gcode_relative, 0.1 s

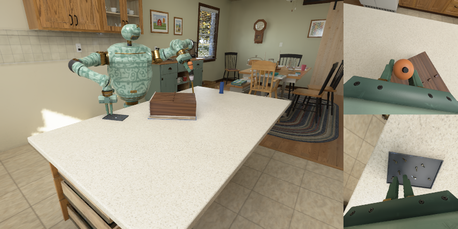R 568 -234 799, 0 0 -100, 21 98 0, 13. L 594 348 1060, 50 36 -79, 49 -87 -8, 35. Base. Camera 1854 -268 1240, -88 33 -35, 35 94 0

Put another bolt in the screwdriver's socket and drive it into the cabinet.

T2 G91 G1 X0.0 Y-0.1 Z-1.7 A0.0 B0.0 C0.0 S0.0
